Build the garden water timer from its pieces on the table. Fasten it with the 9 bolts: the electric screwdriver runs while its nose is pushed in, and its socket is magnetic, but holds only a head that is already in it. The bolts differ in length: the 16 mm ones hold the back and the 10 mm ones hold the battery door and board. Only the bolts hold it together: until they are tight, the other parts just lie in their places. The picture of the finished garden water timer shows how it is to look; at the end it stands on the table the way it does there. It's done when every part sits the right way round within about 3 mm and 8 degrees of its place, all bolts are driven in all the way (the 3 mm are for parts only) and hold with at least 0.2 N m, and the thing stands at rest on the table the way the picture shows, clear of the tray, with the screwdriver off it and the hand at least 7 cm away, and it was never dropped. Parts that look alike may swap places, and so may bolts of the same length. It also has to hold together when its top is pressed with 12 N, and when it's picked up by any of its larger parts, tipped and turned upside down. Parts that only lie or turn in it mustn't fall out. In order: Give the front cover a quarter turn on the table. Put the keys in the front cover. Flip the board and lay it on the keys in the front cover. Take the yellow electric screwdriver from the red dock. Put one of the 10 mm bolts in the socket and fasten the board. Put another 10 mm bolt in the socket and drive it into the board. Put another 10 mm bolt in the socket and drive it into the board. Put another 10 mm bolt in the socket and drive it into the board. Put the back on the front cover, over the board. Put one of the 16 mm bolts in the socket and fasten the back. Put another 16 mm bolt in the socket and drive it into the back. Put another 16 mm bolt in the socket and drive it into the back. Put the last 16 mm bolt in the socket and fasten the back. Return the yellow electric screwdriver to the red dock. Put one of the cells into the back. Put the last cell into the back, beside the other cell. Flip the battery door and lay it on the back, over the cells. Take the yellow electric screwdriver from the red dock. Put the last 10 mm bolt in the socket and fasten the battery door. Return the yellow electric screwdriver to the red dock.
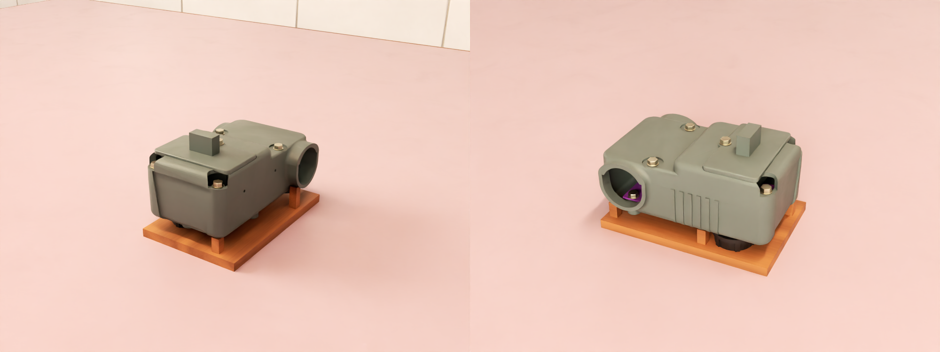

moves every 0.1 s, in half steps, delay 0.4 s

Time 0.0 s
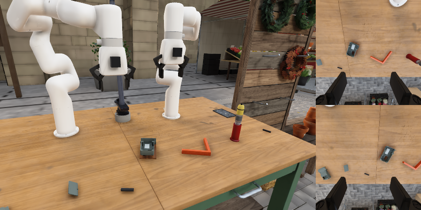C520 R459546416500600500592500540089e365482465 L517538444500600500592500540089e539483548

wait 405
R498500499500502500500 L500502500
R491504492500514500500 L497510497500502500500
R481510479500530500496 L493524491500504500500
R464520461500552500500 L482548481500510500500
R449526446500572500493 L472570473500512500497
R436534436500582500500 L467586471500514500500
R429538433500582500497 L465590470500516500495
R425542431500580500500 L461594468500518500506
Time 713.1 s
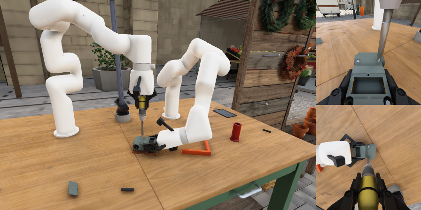C520 R485569432500600501401500515031e387481464 L492613425407534514515500599062e560509483

R500500500
hold
hold
hold
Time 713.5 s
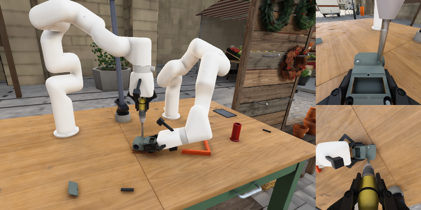C520 R485570431500600501401500514031e387482464 L492613425407534514515500599062e560509483

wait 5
R498502499
R499502497
R501502498
R501502503
R500502504
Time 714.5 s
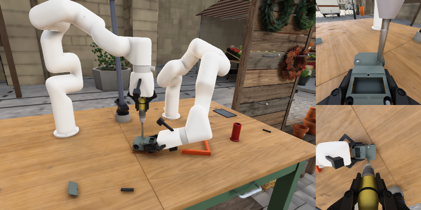C520 R485570431500600501401500514031e387482464 L492613425407534514515500599062e560509483

R497502503
R496502498
R499500497
R503500499
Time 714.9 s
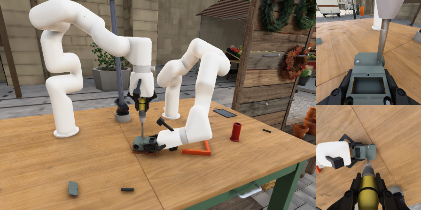C520 R485570431500600501401500515031e387482464 L492613425407534514515500599062e560509483

R502500501
R499502502
R499508502
R500510500
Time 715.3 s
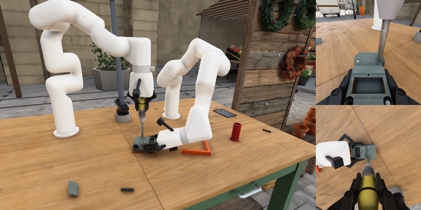C520 R485571431501600501401500514031e387481464 L492613425407534514515500599062e560509483

hold
hold
R499508502
hold
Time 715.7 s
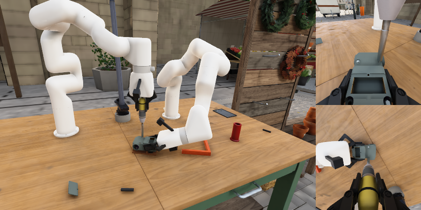C520 R485571432500600501401500515031e387482464 L492613425407534514515500599062e560509483

R497506501
R497506501
hold
hold
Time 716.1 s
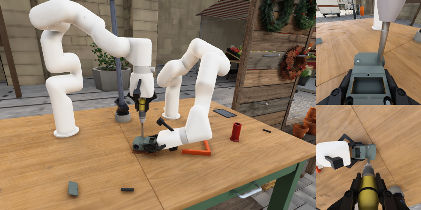C520 R485571432500600501401500515031e387482464 L492613425407534514515500599062e560509483

R498508499
hold
R497508501
hold
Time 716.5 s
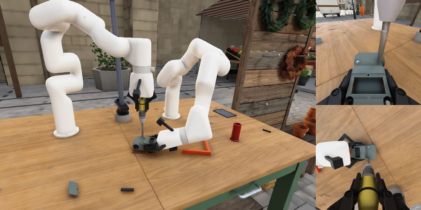C520 R485571432500600501401500514031e387482464 L492613425407534514515500599062e560509483

hold
hold
R499508502
hold
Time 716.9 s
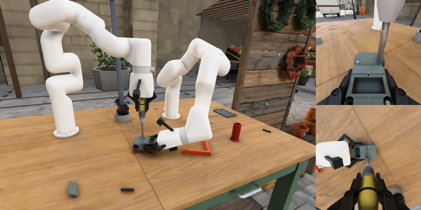C520 R485571432501600501401500514031e387482464 L492613425407534514515500599062e560509483

hold
hold
R498508499
hold
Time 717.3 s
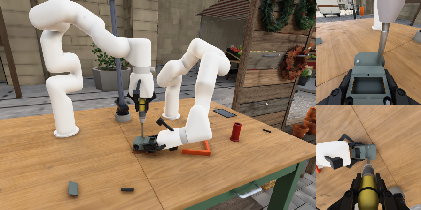C520 R485571432501600501401500515031e387481464 L492613425407534514515500599062e560509483

R498508499
hold
R497508501
hold
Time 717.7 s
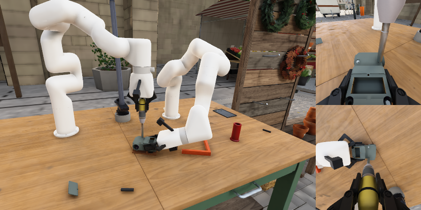C520 R485572432500600501401500514031e387482464 L492613425407534514515500599062e560509483

hold
R500508500
hold
hold
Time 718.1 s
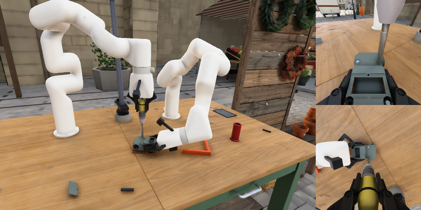C520 R485572432501600501401501514031e387482464 L492613425407534514515500599062e560509483

hold
hold
hold
hold
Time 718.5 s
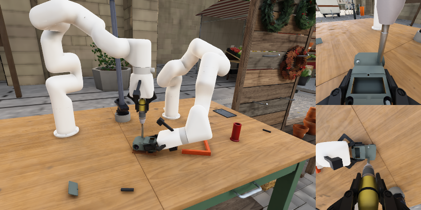C520 R485572432500600501401500514031e387482464 L492613425407534514515500599062e560509483

hold
hold
hold
R498508499
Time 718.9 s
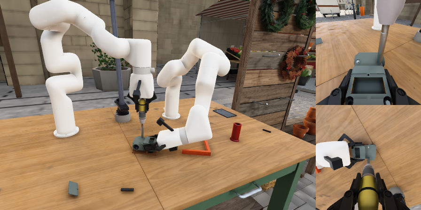C520 R485572432500600501401500514031e387482464 L492613425407534514515500599062e560509483

hold
hold
hold
hold
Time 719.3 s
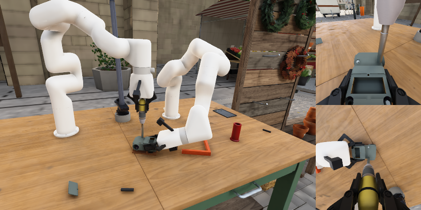C520 R485572432500600501401500514031e387482464 L492613425407534514515500599062e560509483

hold
hold
hold
R498508499
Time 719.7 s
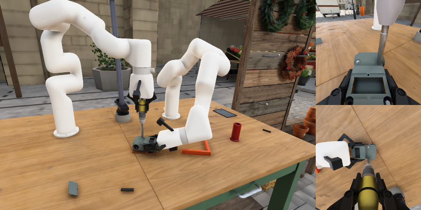C520 R485572432500600501401500514031e387482464 L492613425407534514515500599062e560509483

hold
hold
hold
R499508502
